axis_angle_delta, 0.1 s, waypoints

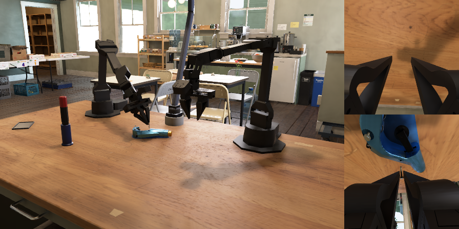R 253 15 76, 3 64 -77, -100 9 3, 6. L 365 308 172, 1 -1 -100, 0 100 -1, 34. Camera 1244 776 450, -81 -52 -26, -54 84 0

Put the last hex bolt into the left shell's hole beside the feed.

right position: 0.0 -0.1 -0.9; rotation: -0.87 0.48 -0.13 0.6; gripper: 0.0
left position: 0.0 0.0 0.0; rotation: 0.55 0.84 -0.01 0.7
